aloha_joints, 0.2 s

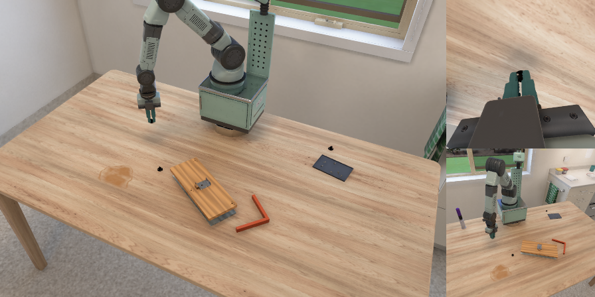R joints 38 36 -3 130 9 15 -86, 273 -267 128, 0 0 -100, 59 -80 0, 9. Camera 1369 608 1160, -68 -32 -66, -44 90 1
[0.668, 0.624, -0.058, 2.261, 0.149, 0.261, -1.499, 0.10]

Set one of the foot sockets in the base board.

[0.438, 0.610, -0.162, 2.268, 0.347, 0.285, -1.241, 0.06]
